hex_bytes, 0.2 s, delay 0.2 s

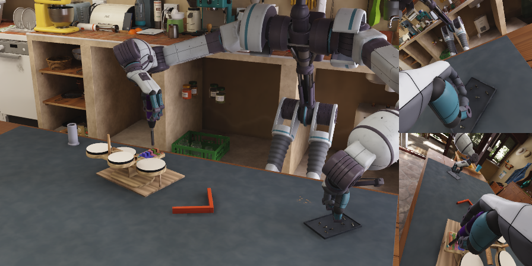R -176 575 1644, 3 100 -3, 59 -4 -81, 24, tips 22 36 153, 34 79 154, 9 81 154. L 414 758 1229, 4 100 3, -3 3 -100, 0, tips 24 -45 133, 27 -72 136, 9 -54 93. Base. Camera 1547, 0 37 93, 100 0 0

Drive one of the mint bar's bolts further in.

8068097E37FA7DFAFFEB7800800800800800800800800800800800800800800800FFF800800800800800800800800800800800800
